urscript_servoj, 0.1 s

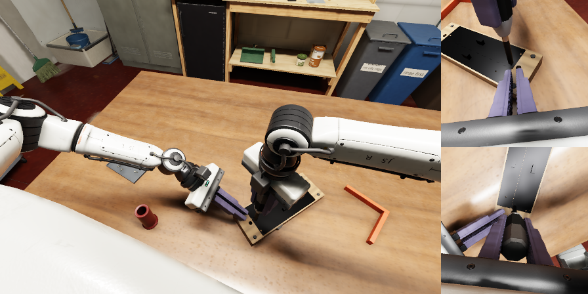R joints 85 11 -97 102 -96 83 122, 368 15 147, 0 0 -100, -51 -86 0, 30. L joints 62 52 -107 102 -50 23 -86, 365 55 45, 1 -80 -61, -100 0 -1, 7. Torso joints 407. Base. Head 23 50. Camera 141 30 612, 59 25 -77, 39 -92 0
servoj([1.4842, 0.2003, -1.6922, 1.7853, -1.6834, 1.4522, 2.1282]) # right
rq_move(195) # right
servoj([1.0867, 0.8997, -1.8705, 1.7857, -0.8681, 0.4022, -1.4993]) # left
rq_move(240) # left
set_torso([0.407])
set_base([0.000, 0.000, 0.0000])
set_head([0.3967, 0.8739])

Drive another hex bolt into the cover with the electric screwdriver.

servoj([1.4851, 0.1996, -1.6913, 1.7841, -1.6817, 1.4539, 2.1276]) # right
rq_move(215) # right
servoj([1.0889, 0.8964, -1.8779, 1.7793, -0.8725, 0.4023, -1.4934]) # left
rq_move(238) # left
set_head([0.3956, 0.8739])
